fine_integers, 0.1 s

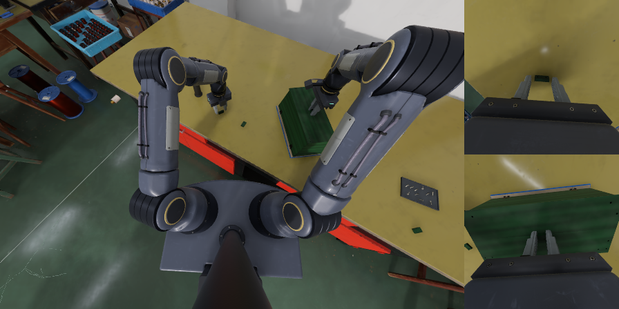R 499 -334 909, 0 1 -100, 99 15 0, 17. L 579 91 790, 1 0 -100, 50 -87 0, 42. Base. Camera 31 2 1469, 39 2 -92, 5 -100 0
49900,-33376,90881,-20453,-23752,-82,1731,57888,9149,79044,30329,8137,106,4211,0,0,0

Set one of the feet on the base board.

49887,-33317,90711,-20455,-23722,-75,35,57921,9105,78010,30325,8147,108,4211,-1,-1,-1
